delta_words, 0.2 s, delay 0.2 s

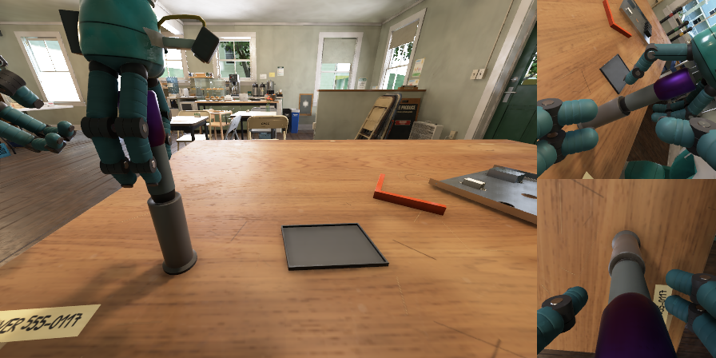R -136 71 215, -4 100 -1, 18 -1 -98, 61, tips 0 -40 145, 12 38 146, -12 38 147. L -270 32 251, 94 34 8, 32 -74 -59, 40, tips 0 29 129, 12 -28 131, -12 -28 131. Base. Head 0 24. Camera 233, 0 41 91, 100 0 0

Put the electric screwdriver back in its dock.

R left 1 up 62 away 1 open 8t500496500i500503500m500504500 L right 0 tipaway 0t500499500i500500500m500500500 B500500500 E500500
